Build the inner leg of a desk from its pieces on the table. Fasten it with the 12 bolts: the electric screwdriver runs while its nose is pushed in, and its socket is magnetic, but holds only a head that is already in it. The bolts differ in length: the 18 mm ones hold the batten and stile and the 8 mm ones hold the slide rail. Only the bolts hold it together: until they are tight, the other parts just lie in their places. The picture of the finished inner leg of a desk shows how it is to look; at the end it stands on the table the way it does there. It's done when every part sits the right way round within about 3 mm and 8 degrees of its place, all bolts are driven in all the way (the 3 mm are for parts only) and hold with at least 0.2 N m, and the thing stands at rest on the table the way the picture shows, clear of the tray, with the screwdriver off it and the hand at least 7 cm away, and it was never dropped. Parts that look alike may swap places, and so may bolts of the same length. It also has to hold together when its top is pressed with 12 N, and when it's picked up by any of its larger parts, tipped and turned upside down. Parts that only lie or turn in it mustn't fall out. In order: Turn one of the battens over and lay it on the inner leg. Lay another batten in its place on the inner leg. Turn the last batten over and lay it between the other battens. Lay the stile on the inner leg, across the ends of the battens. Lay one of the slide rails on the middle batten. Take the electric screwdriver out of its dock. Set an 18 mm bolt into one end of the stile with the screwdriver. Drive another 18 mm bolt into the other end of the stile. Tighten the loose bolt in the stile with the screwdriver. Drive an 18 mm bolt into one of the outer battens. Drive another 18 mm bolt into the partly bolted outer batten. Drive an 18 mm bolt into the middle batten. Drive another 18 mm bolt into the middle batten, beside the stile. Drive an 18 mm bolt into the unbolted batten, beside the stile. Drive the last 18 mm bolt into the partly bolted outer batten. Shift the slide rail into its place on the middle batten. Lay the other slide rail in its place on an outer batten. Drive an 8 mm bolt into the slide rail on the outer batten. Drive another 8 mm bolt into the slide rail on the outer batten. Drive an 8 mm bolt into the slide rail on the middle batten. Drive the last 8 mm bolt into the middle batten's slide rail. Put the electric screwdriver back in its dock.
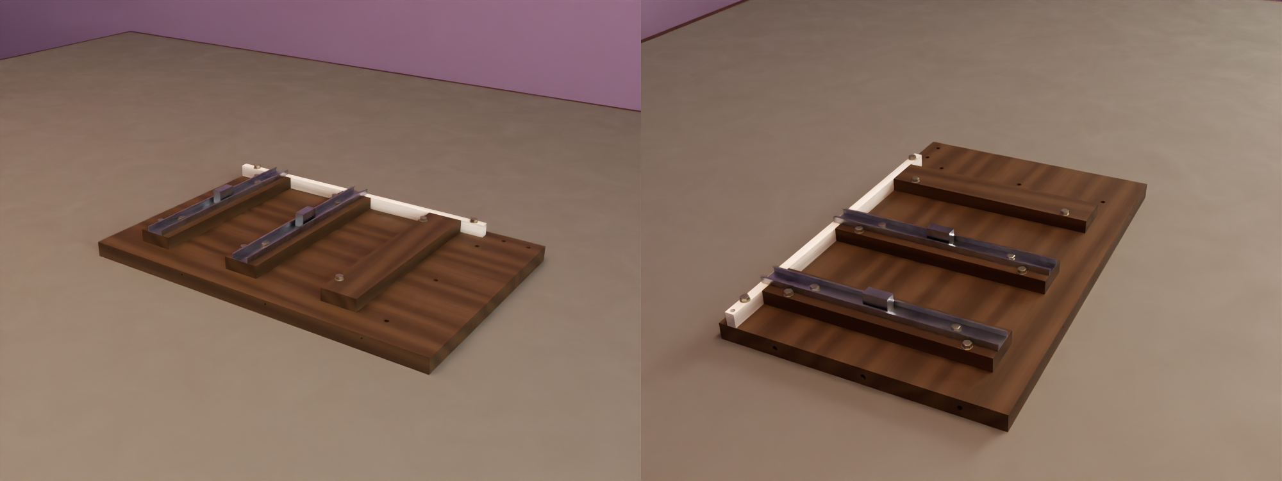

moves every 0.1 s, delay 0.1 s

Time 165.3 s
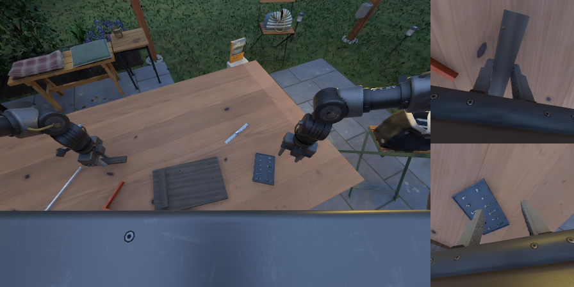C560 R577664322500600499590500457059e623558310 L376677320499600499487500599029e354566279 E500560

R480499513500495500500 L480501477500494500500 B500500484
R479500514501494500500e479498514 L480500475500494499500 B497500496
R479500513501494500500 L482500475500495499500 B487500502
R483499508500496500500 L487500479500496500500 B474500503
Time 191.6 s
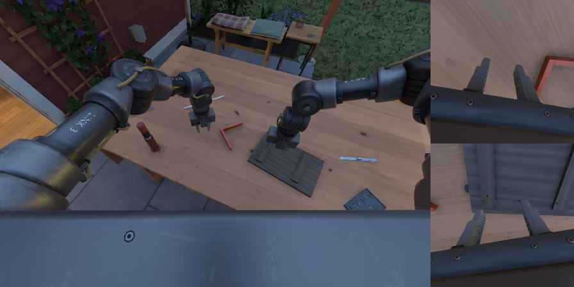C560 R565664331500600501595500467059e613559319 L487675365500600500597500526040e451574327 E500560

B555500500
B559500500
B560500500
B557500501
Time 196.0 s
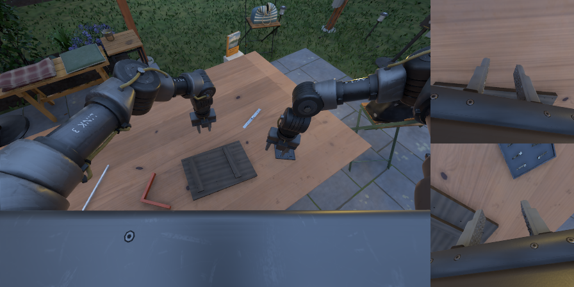C560 R566665329501600501594499467059e613558317 L488676364500600500597500526040e453574324 E500560

hold
hold
hold
hold
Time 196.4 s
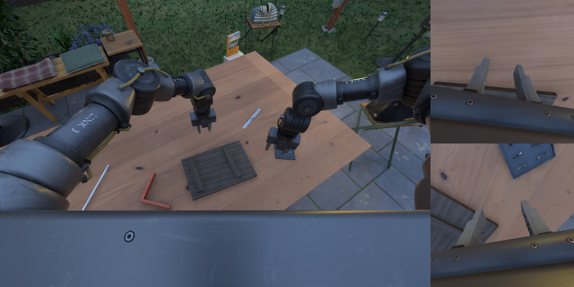C560 R566665329501600501594499467059e613559317 L487676364500600500597500526040e452574324 E500560

hold
hold
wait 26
L496497498
L491495495500499500504
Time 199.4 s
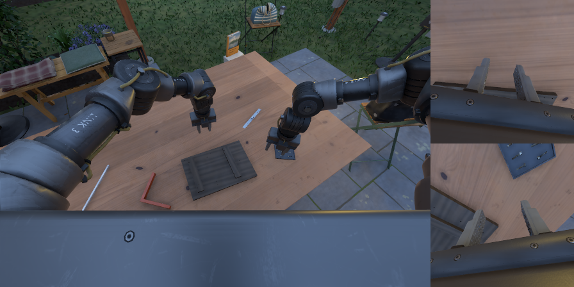C560 R566665329501600501594499467059e613559317 L487676364500600500597500526040e452574324 E500560

L480495490500497500500
L470496484500496500500
L461497480500495500500
L457498477500495500500
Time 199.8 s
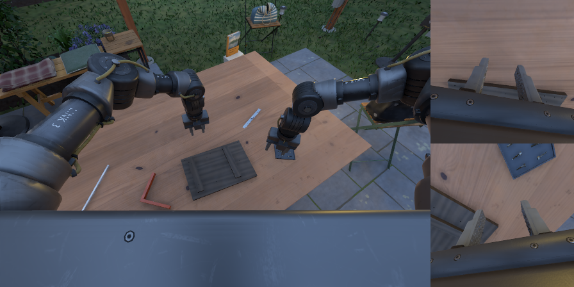C560 R566665329501600501594499467059e613558317 L477674358500600500595500530044e440571326 E500560

L456499476499494500500
L457499475499494500500
L457499475500495500500
L455499475500495500505e452494488
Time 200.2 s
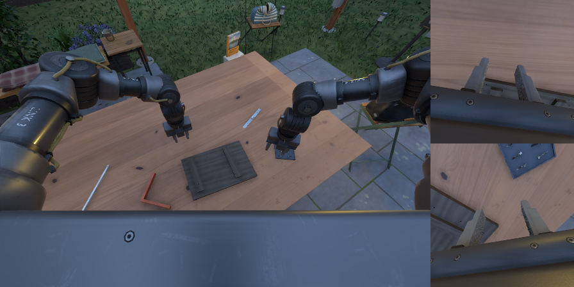C560 R566665329501600501594499467059e613559317 L459674348500600500593500538044e417569325 E500560

L456498476499494500500
L456498476499494500503
L456498476499495500500
L455499476499495500500
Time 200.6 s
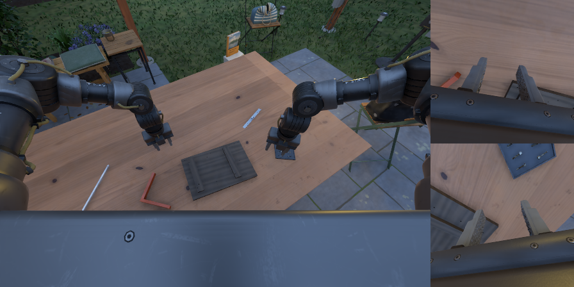C560 R566665329501600501594499467059e613558317 L440673337500600500589500545047e397567318 E500560

L456498477500494500500e459493476
L456498477500494500500
L456498477500494500500
L457499476500495500504
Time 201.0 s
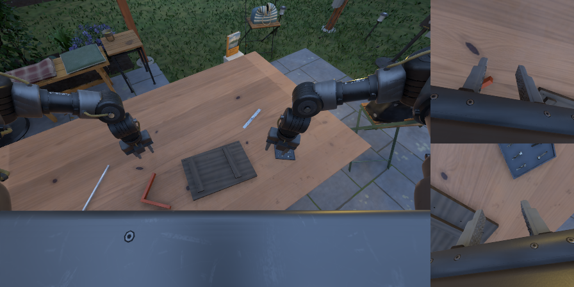C560 R566665329501600501594499467059e613559317 L421672327500600500585500553047e379565308 E500560

L457499476500495500500
L457499476499494500500
L457499477499494500500
L456500477500495500500
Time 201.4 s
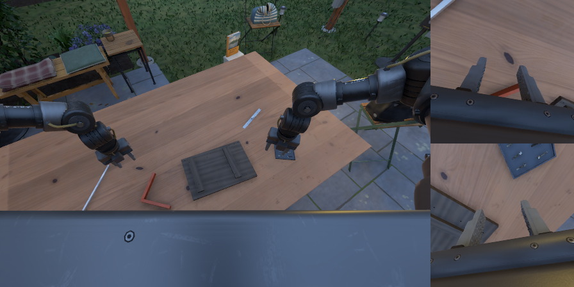C560 R566665329501600501594499467059e613559317 L402672317500600500580500560051e364564293 E500560

L456501477500495500500
L456500477500494500503
L456500477500494500500
L455500476500494500500
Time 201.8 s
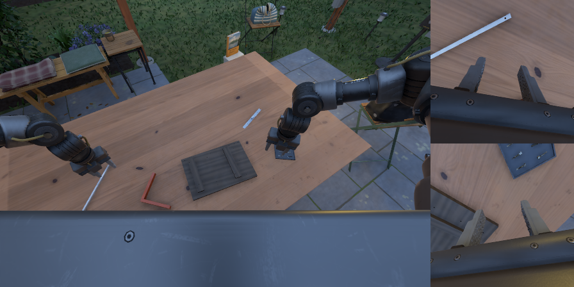C560 R566665329501600501594499467059e613559317 L383672307501600500575500566054e352562276 E500560

L456499476500495501500
L456498475500495501500
L457498475500494500500
L457498475500494500503
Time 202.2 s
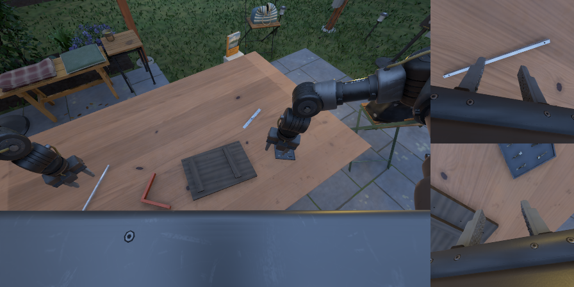C560 R566665329501600501594499467059e613559317 L364672296500600500569500572054e345560258 E500560

L458499476500494500500
L457498475500494500505
L456498475500495501500
L455498476500495501500
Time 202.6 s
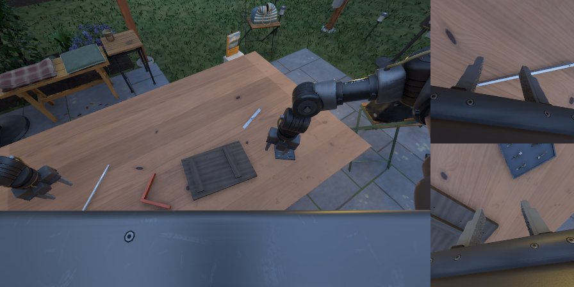C560 R566665329501600501594499467059e613559317 L345671286500600500563500578059e343558244 E500560

L455498477500494500500
L455498476500494500500
L455499475500494500500
L455501475500495501503
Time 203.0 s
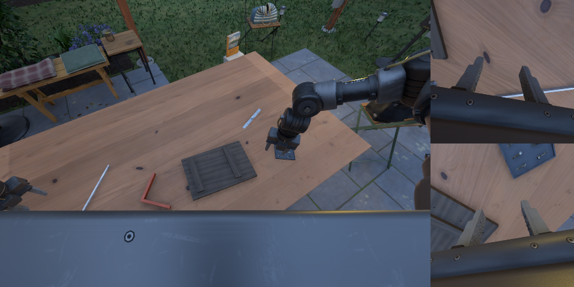C560 R566665329501600501594499467059e613559317 L326670275501600500556500583059e342557235 E500560

L455501476500495501500
L458500478500494500500
L461498479500494500500
L466497481500496501500
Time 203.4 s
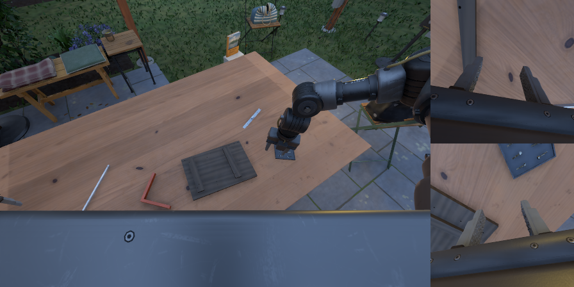C560 R566665329501600501594499467059e613559317 L307671265501600500549500587062e342557235 E500560

L471498484500497501500
L476499487500497501505
L479499489500497501500
L480498488500497500500
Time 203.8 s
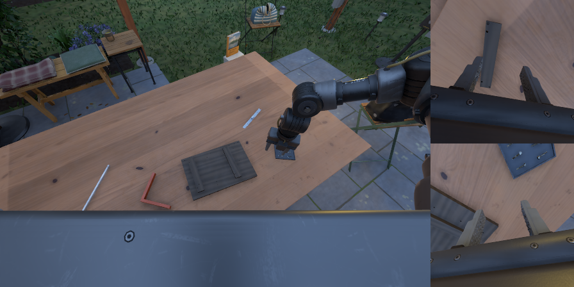C560 R566665329501600501594499467059e613559317 L295670258500600500544500590063e342559238 E500560

L487499492500498500497
hold
hold
hold
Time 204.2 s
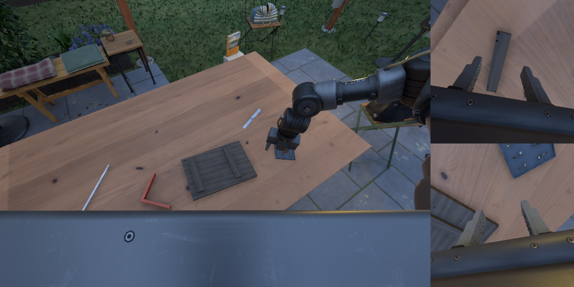C560 R566665329501600501594499467059e613559317 L291670255500600500542500591064e343561240 E500560

hold
hold
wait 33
L500501500500500500497
L500506499500500500507
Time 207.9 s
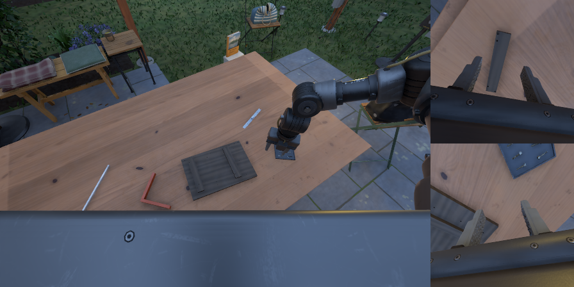C560 R566665329501600501594499467059e613559317 L291670256500600500542500591064e342561240 E500560

L501513498500500500490
L502525497500500500490
L503533496500500501485
L503535496
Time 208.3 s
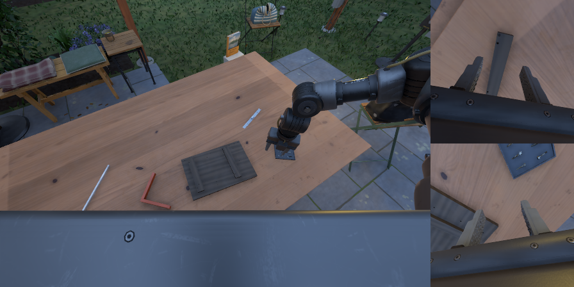C560 R566665329501600501594499467059e613559317 L291677255500600500542500591054e343565243 E500560

L502529497
L501520498
L501512499500499500500
hold
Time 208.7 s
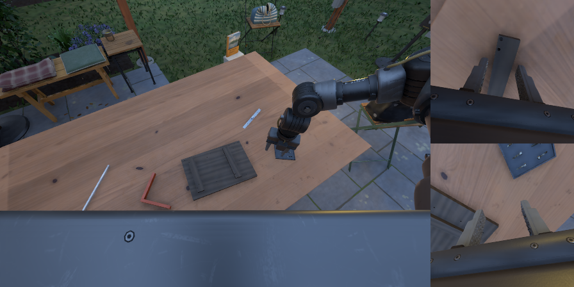C560 R566665329501600501594499467059e613559317 L292689253500600500542500591046e346577246 E500560

hold
hold
L500500500500501500471
hold
L500500500500500500500
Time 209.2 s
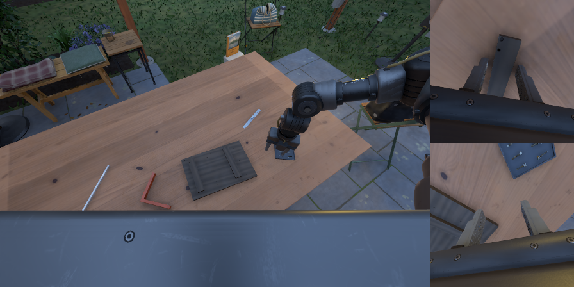C560 R566665329501600501594499467059e613559317 L292689254500600500542500591046e347579246 E500560

hold
hold
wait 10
L499496500
L499491500
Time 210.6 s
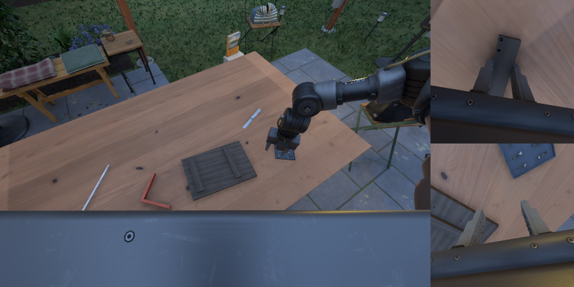C560 R566665329501600501594499467059e613559317 L292689254500600500542500591029e347579246 E500560

L499483500
L500476500
L500477499
L501483499
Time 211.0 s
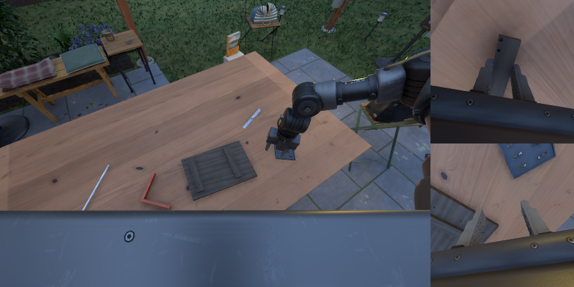C560 R566665329501600501594499467059e613559317 L292683254500600500542500591029e345571245 E500560

L501492500
L500497500
hold
hold
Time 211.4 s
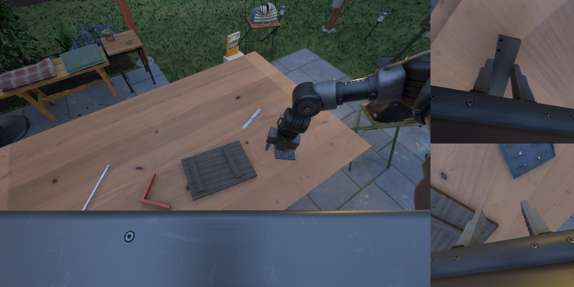C560 R566665329501600501594499467059e613559317 L292678254500600500542500591029e343567243 E500560

hold
R500500500 L500500499 B500500504
R495500503500499500500 L499500491500499500500 B500500515
R486500507500497500500 L496500475500496500500 B500500532
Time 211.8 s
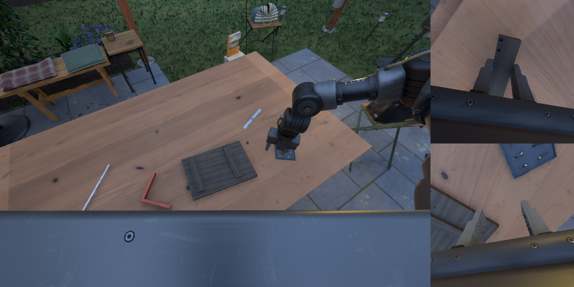C560 R566665329501600501594499467059e613559316 L292678253500600500542500591029e343567244 E500560

R477499511500494500500 L493500459501494500500 B500500548
R473499512500493500500 L492501453501494500500 B500500558
R476499510500494500500 L494500457500495500500 B500500565
R483500507500496500500 L497499463498495500500 B500500567
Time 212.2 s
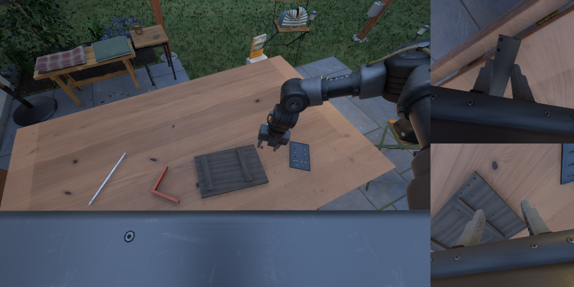C560 R557665334501600500597500475059e608559318 L290679237500600500534500594029e344566241 E500560

R491500505500498500500 L498498488501495501500 B500500565
R500500501 L501499502502499500500 B500500557
R508500497501502500500 L503500510500503500500 B500500546
R515500494501504500500 L504499522499505500500 B500500534
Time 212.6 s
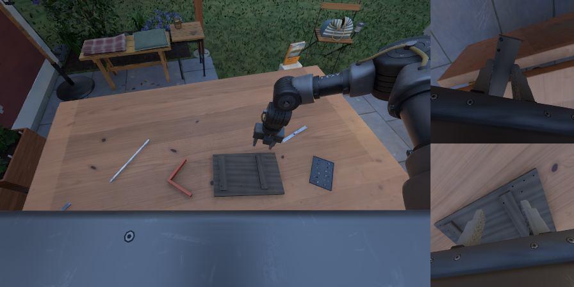C560 R554665335501600500597499477059e603560321 L289678231500600500531500595029e344568238 E500560

R522500490500505500500 L505499536499506500500 B500500517
R527501488500506500500 L506498545500506500500 B497500504
R525501488500506500500e522497489 L508499545500506500500 B491500499
R518500490500504500500 L506499531500504500500 B489500499
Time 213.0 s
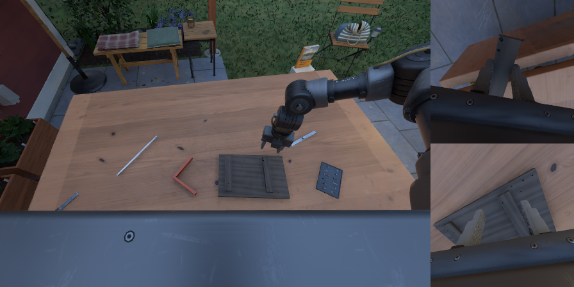C560 R563665331501600501595499469059e609560319 L291678247500600500539500592029e343566239 E500560

R508498493500502500500 L502500514500502500500 B494500498
R505499495 L501501510500502500500 B499500489
R510501496500503500500 L503501522500503500500 B500500474
R520503492499505500500 L509500539499505500500 B500500457
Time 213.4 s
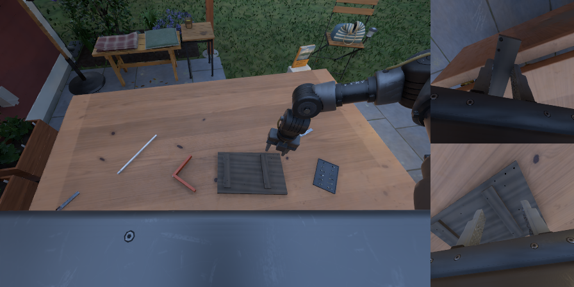C560 R567666329501600501594499466059e613560319 L293680256500600500543500590029e344568243 E500560

R526502486500506501500 L513497546499506500500 B500500445
R525500484500506501500 L513496543500506501500 B500500437
R519499486500505500500 L510498533500505501500 B500500433
R510499491500503500500 L506501521500503500500 B500500434
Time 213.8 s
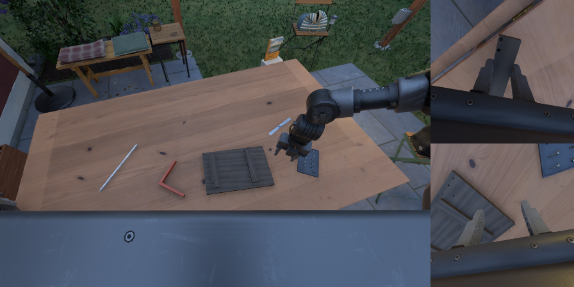C560 R576666323501600500591500458059e619560314 L296679273500600500550500587029e344569248 E500560

L501502508 B500500440
R495500503500499500500 L497501492500499500500 B500500451
R488500508500497500500 L493500476500497500500 B500500466
R481499512500495499500 L490499462501495500500 B500500482
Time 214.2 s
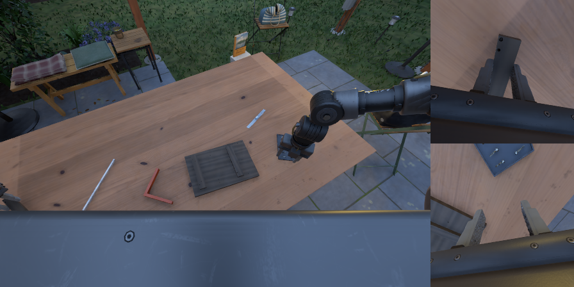C560 R576666322500600500591500458059e623560310 L296679274500600499551501586029e345570252 E500560

R475499515500494499500e474498519 L488500454501493500500
R475499514500494500500 L488501456501494499500
R483499510500496500500 L492501469500496499500
R492499506500497500500 L497498484
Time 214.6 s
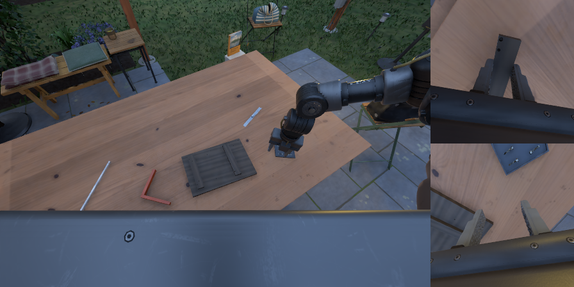C560 R568664328501600500594499465059e616558316 L293678257500600500543500590029e344567245 E500560

R498501503 L501498493500499501500
hold
hold
hold
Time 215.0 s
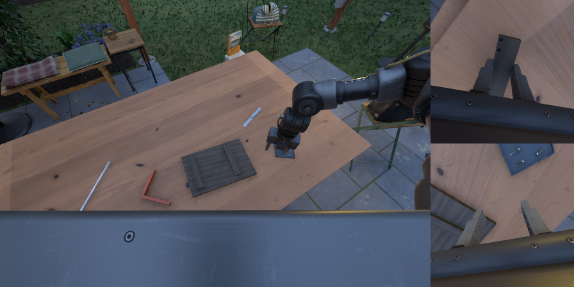C560 R566665329501600500594499467059e612558317 L292677254499600500542500591029e343566242 E500560

hold
hold
hold
hold
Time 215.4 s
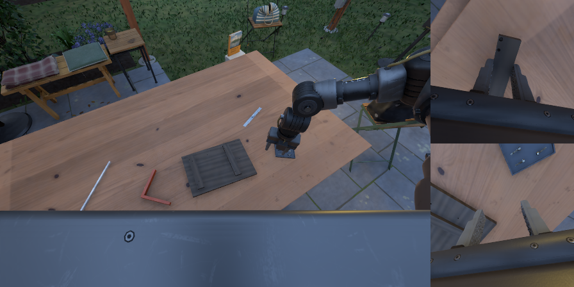C560 R566664329501600500594499467059e613558317 L292678254499600500542500591029e343566242 E500560

hold
hold
hold
hold
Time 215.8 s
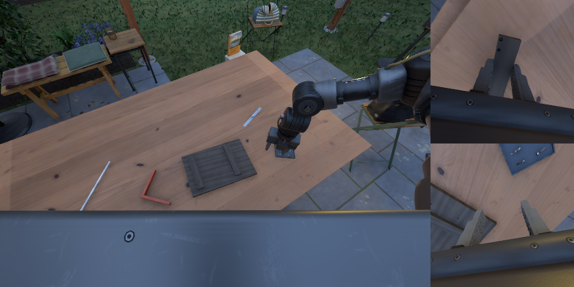C560 R566664329501600500594499467059e613558317 L292678254499600500542500591029e343566242 E500560

hold
hold
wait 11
R498500500500500502504 L500498500
R492499500500498507500 L501493500
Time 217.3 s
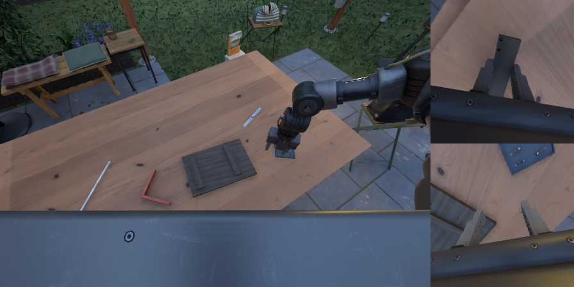C560 R566664329501600500594499467059e613558317 L292678254499600500542500591029e343566242 E500560

R483499500500497513500 L507489502500498498500
R472498499500495521497 L522487506500494495500
R463497499501494527500 L536489510500490493500
R460496500502494531500 L546493512499488490500
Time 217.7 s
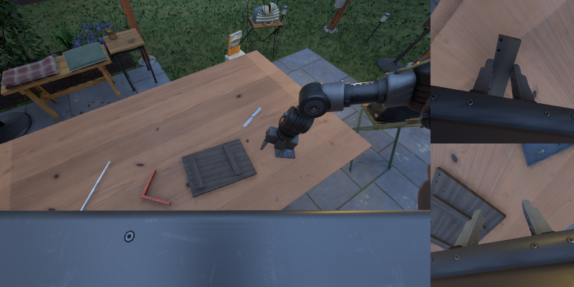C560 R558664329482598500594517471061e619561313 L296674255502600500538499592029e343562239 E500560

R459495502503494532500 L550496513498487489500
R459494503504494532500e515526481 L552497514498487488500
R460493503504495532500 L552497514498487488500
R461492502505495532500 L551498514497487488500
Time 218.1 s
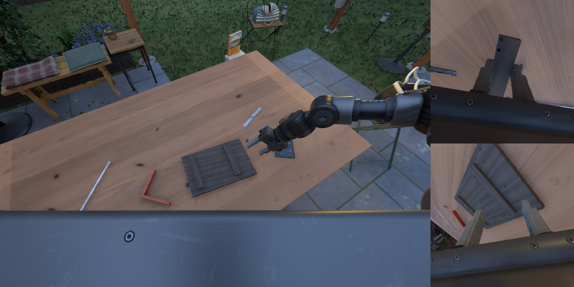C560 R541662329441581499579558481060e627571305 L316672260517599500520497598029e342557235 E500560

R461492502506496532500 L550497514496487489500
R461491502506497533500 L551496515496486489500
R462490502506497533500 L551496516495486489500
R463490502507498532500 L551496515495487488500
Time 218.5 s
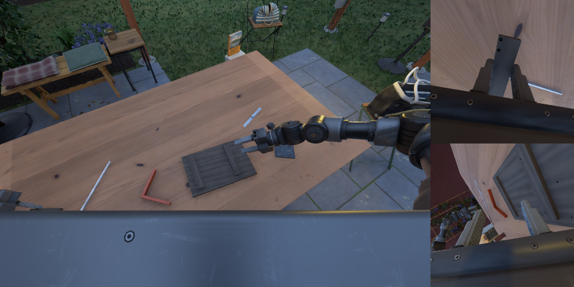C560 R524659330411546499545589490060e626587299 L338671267532595500500500600029e342556233 E500560

R466491502506499529500 L552496515495488488500
R476494501505500522500 L552496514494488488500
R485496500503500515500 L552495514493488489500
R493498499502500508500 L552494514493488489500
